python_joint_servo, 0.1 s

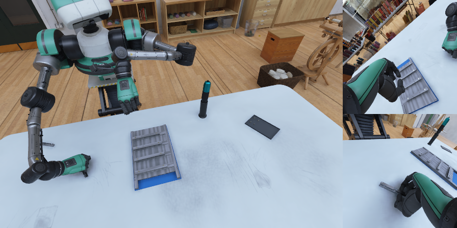R joints 76 14 -66 28 -83 100 81, 539 -156 -5, -24 -12 -96, -44 90 0, 2, tips 18 34 105, 18 59 107, 7 44 65, -9 40 58, -21 40 53. L joints 88 51 -66 127 57 -94 68, 478 122 232, 0 0 -100, -100 -1 0, 0, tips 18 -37 106, 19 -58 107, 6 -43 74, -10 -40 66, -21 -39 60. Torso joints 210. Base. Camera 998 214 694, -70 12 -71, 22 97 -5
right.servo_j([1.326, 0.238, -1.158, 0.492, -1.452, 1.750, 1.411])
right.gripper.move(0.002)
right.move_thumb(0.018, 0.034, 0.105)
right.move_index(0.018, 0.059, 0.107)
right.move_middle(0.007, 0.044, 0.065)
right.move_ring(-0.009, 0.040, 0.058)
right.move_little(-0.021, 0.040, 0.053)
left.servo_j([1.530, 0.896, -1.158, 2.213, 0.995, -1.635, 1.192])
left.gripper.move(0.000)
left.move_thumb(0.018, -0.037, 0.106)
left.move_index(0.019, -0.058, 0.107)
left.move_middle(0.006, -0.043, 0.074)
left.move_ring(-0.010, -0.040, 0.066)
left.move_little(-0.021, -0.039, 0.060)
torso.move(0.210)
base.move(0.000, 0.000, 0.000)

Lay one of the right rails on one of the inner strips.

right.servo_j([1.324, 0.238, -1.159, 0.490, -1.453, 1.748, 1.410])
right.gripper.move(0.000)
right.move_thumb(0.018, 0.039, 0.103)
right.move_index(0.019, 0.054, 0.105)
right.move_middle(0.007, 0.045, 0.063)
right.move_ring(-0.011, 0.042, 0.056)
right.move_little(-0.021, 0.041, 0.052)
